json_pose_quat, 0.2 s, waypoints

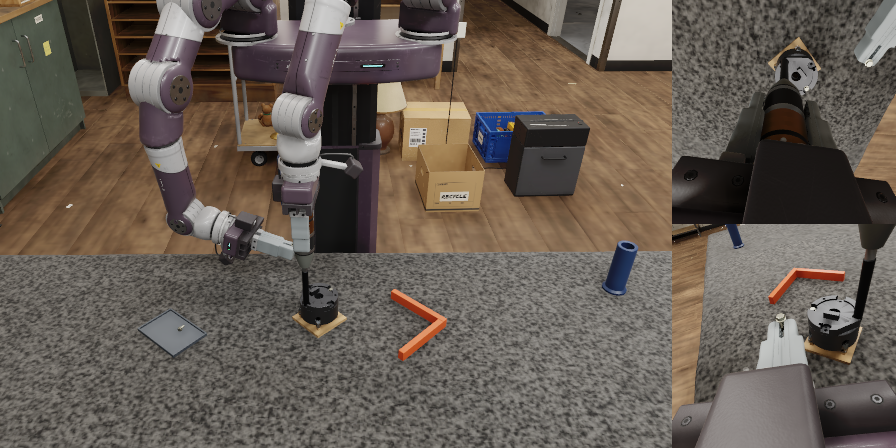R 342 -106 108, 26 94 -22, 96 -27 0, 3. L 450 -69 209, 0 1 -100, -99 13 1, 37. Base. Camera 1277 -32 748, -85 2 -53, 2 100 0
{"right": {"position": [0.342, -0.106, 0.108], "rotation": [0.378, -0.622, -0.473, -0.497], "gripper": 0.003}, "left": {"position": [0.450, -0.069, 0.209], "rotation": [0.002, -0.659, 0.752, 0.006], "gripper": 0.037}, "base": [0.000, 0.000, 0.000]}

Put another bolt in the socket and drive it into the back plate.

{"right": {"gripper": 0.000}, "left": {"position": [0.449, -0.069, 0.222], "rotation": [0.001, -0.659, 0.752, 0.004], "gripper": 0.027}}
